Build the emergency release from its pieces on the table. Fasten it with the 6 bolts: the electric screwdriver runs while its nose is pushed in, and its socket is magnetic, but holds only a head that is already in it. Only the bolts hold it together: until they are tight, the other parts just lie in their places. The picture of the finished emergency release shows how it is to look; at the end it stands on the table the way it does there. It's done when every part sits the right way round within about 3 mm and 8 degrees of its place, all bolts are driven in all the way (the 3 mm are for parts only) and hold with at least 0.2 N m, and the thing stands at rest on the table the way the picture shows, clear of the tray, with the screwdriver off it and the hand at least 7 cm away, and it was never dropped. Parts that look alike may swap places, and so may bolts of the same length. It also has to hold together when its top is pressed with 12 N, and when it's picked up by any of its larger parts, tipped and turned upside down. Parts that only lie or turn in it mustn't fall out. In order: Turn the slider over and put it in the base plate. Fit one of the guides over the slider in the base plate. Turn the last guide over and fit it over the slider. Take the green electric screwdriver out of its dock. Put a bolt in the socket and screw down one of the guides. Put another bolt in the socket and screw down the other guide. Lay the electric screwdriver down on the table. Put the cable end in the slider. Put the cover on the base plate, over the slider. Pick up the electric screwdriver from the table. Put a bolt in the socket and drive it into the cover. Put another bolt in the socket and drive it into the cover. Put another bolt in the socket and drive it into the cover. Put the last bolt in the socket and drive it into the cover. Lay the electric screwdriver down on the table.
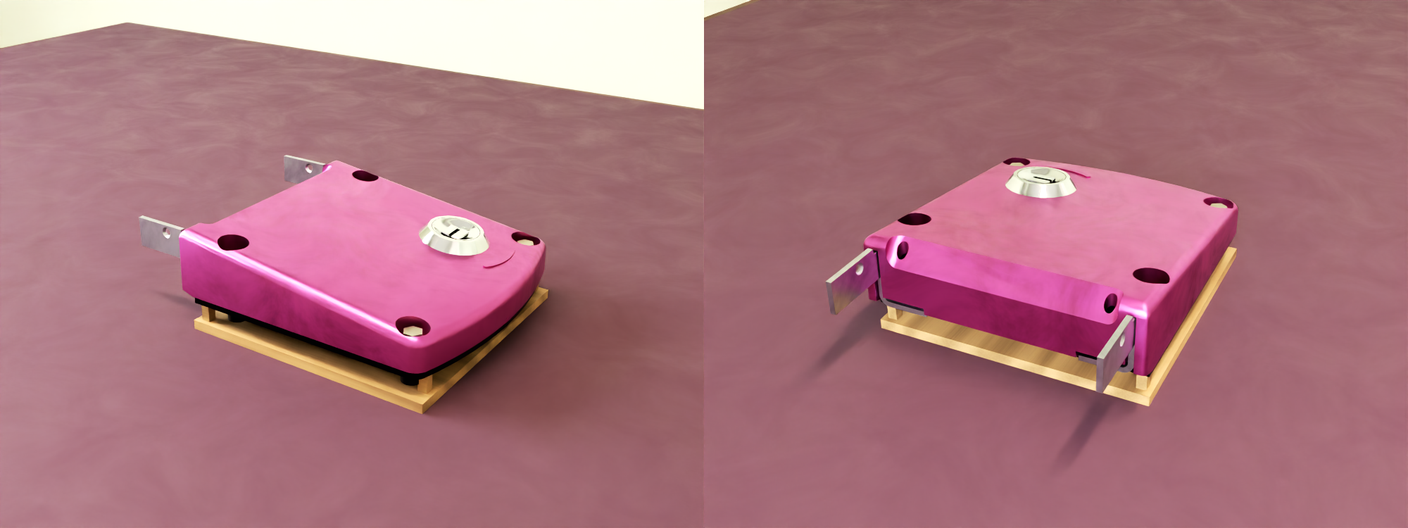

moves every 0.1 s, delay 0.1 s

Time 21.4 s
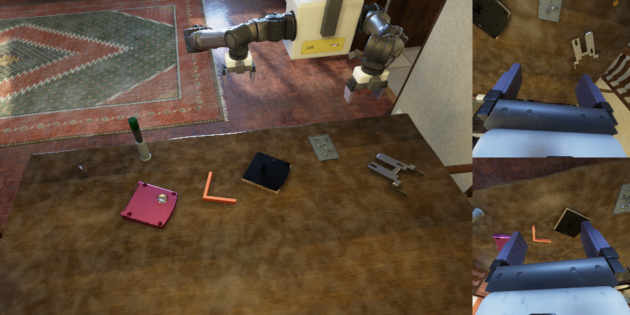C551 R497692503496600498599504516094e455680563 L608676463498600502598502519094e642664527

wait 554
R500498500 L500498500
R500493500e500493500 L500493500e500493500
R500486500e500486500 L500486500e501486500
R500480500e500478501 L500479500e501480499
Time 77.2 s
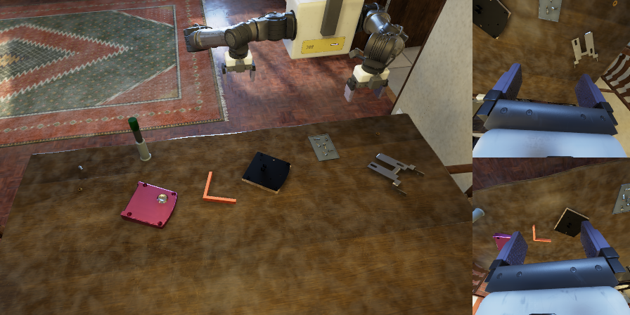C551 R497690503496600498599504516094e455679562 L608674463498600502598502518094e642663527

R500475500e500474501 L500475500e500475500
R500470500e500469500 L500470500e500470500
R500467499e500466500 L500467499e501466499
R500465500e500465500 L500465499e501465498
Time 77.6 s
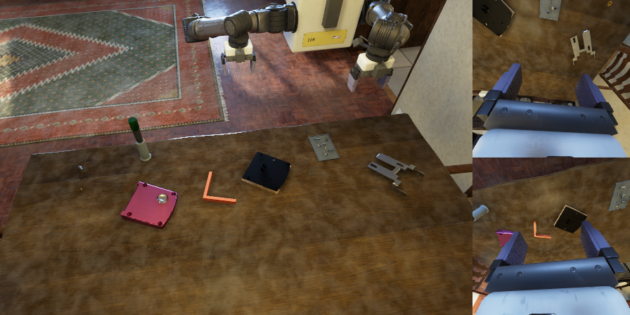C551 R497679503496600498599504516094e455669563 L608663463498600501598502519094e642653528

R500466500e499466500 L499465499e502466497
R500469500e499468499 L499468499e503469495
R500472500e498472499 L499472499e504473493
R500477500e498477499 L500477499e505478492
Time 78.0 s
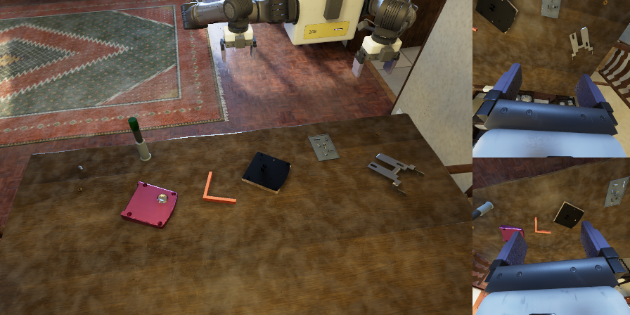C551 R497663502496600498599504516094e456652563 L608648463497600500598503519094e641636529

R500485500e498484499 L499484499e505484492
R500492500 L499492499e505491493
Re498497500 Le504497494
L500500499
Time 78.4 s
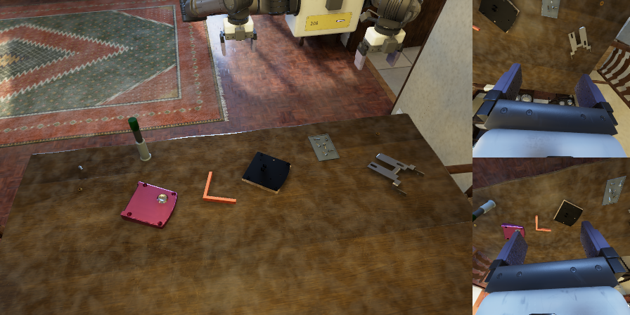C551 R497659502496600498599504516094e455646563 L608643463498600501598502518094e642631528

hold
hold
R500499500
hold
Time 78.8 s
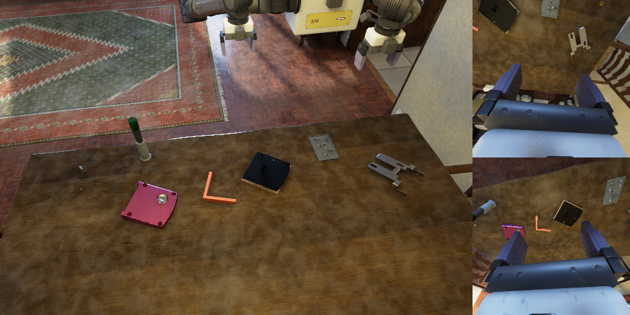C551 R497659502496600498599504516094e455647563 L608644463498600502598502518094e642631527

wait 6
L501500500
L502503500
L506510500499498500460
L512520500499496500460e530514493
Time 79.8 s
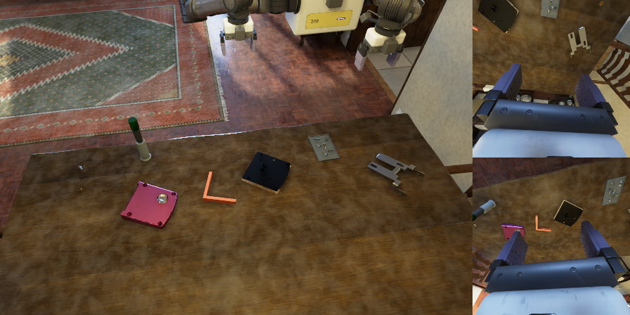C551 R497659502496600498599504516094e455647563 L608644463498600501598502519094e643632527

L517531501499495499460e541516493
L521541501499494499462e546516495
Re500502499 L523546502498493499500e546516498
L525546502498493500500
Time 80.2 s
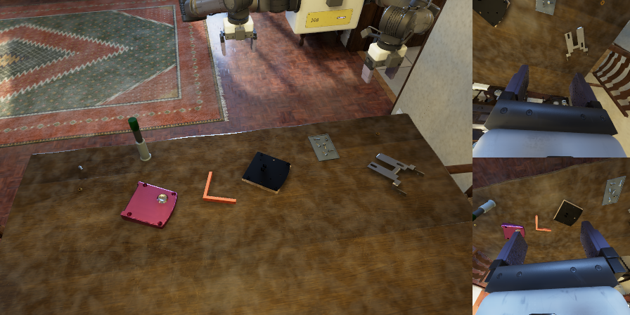C551 R497659502496600498599504516094e455646563 L616658463499600499596501526067e658638524

L525546502499493500500e536524501
L524546501499493499500
L525547500498493499500
L526549500498493499500
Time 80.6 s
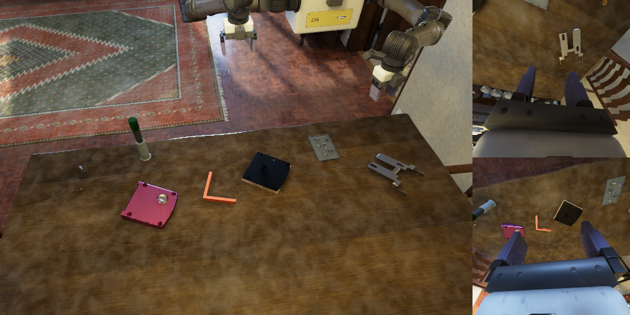C551 R497659502496600498599504516094e455647563 L627680464501600496593501537052e676651525

L525548500498493499500
L523548500498493499500e522524507
L524547501498493499500
L526547501498493499500
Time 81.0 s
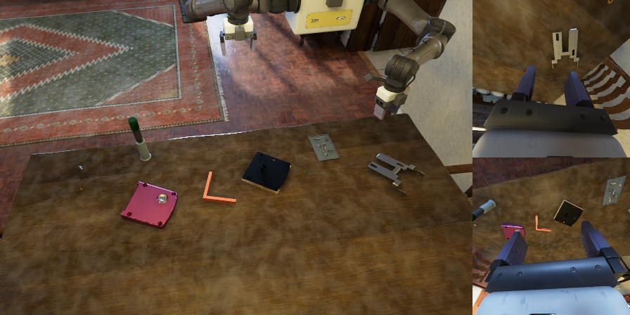C551 R497660502496600498599504516094e455648563 L636698465502600493589501545052e683659527

L526547500498493499500
L525549500498492499500
L525547501497492499500
L525547502497493499500
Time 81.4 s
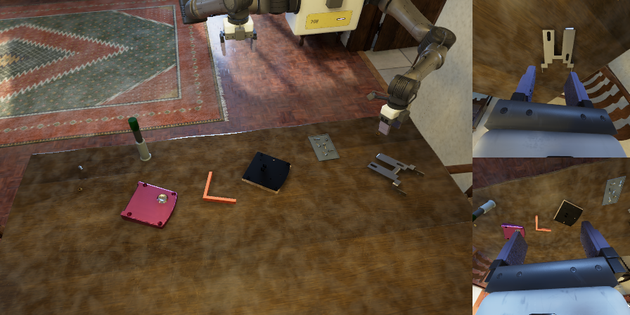C551 R497659502496600498599504516094e455648562 L646718465505599491584501555052e691670530

L524545502498493499500
L524545502498493499500
L523544501498493499500
L523546502498494499500
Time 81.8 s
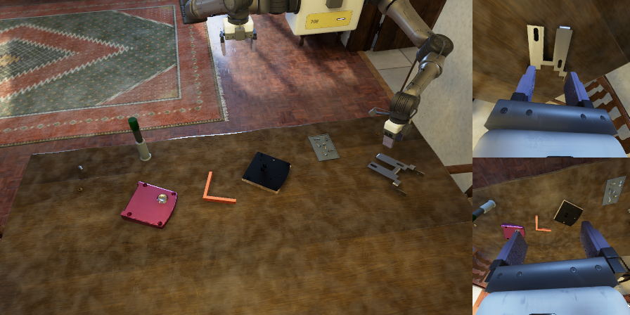C551 R497659502496600498599504516094e455648562 L656737466507599488578502563052e695680535

L520544501498495499500
L515538500499496500500
L509527499499497500500
L504515498
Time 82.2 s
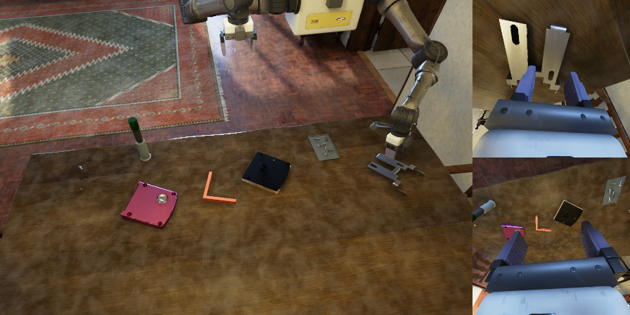C551 R497659503496600498599504516094e455648562 L664755467509599487573503568052e696689538

L501507499
hold
hold
L500499500
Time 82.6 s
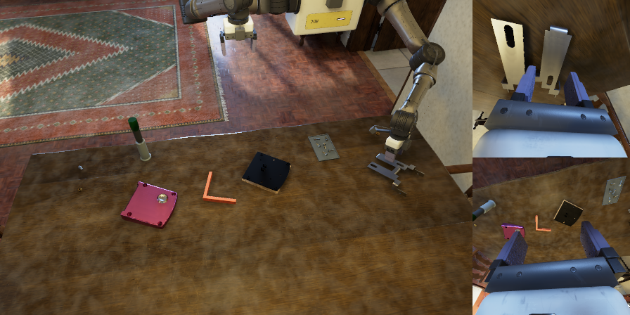C551 R497659502496600498599504516094e455648562 L664757467509599486572503569052e694691539

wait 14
L500501500
L500503500e498498499
L501511499
L502519497501501501500
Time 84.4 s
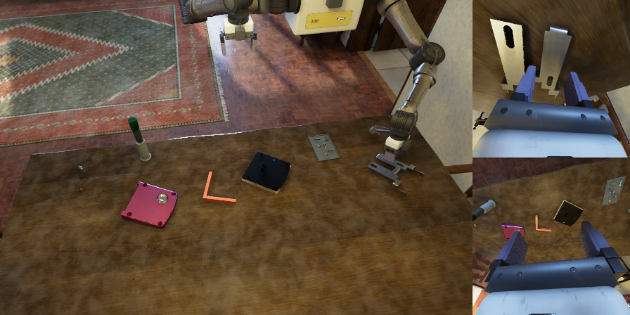C551 R497659502496600498599504516094e455648562 L664758467509599486572503569052e694691539

L502523498
L502519498
L501513498
L501507499
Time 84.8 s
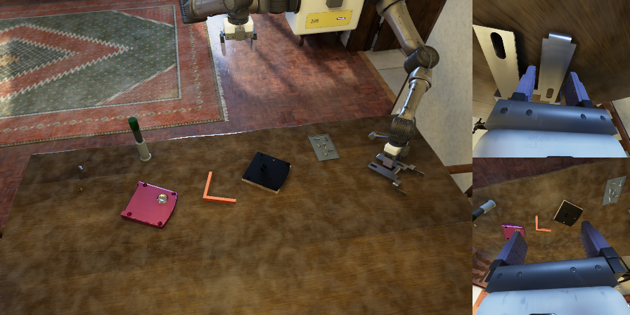C551 R497659502496600498599504516094e455648562 L665767466508599487573503568052e690695538

hold
hold
L499500500500500500476
hold
L500500500
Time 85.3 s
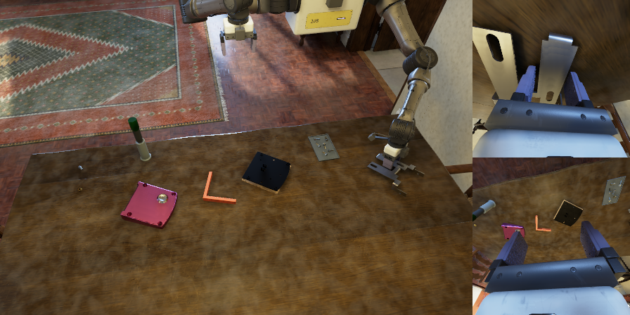C551 R497659502496600498599504516094e455648562 L665768465508599487573503568052e689695538

hold
hold
hold
hold
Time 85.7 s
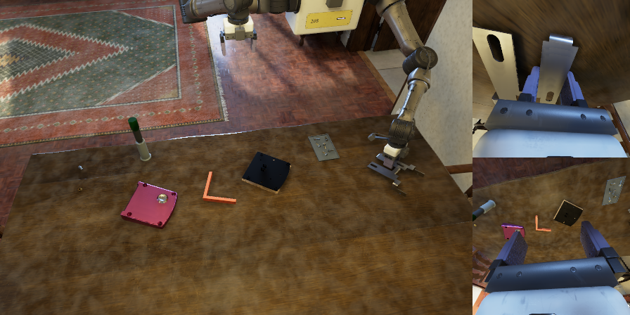C551 R497659502496600498599504516094e455648562 L665768465508599487573503568039e689696538

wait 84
L500499500
L500498500
L500492500
L500484500
L500479499
L500478499
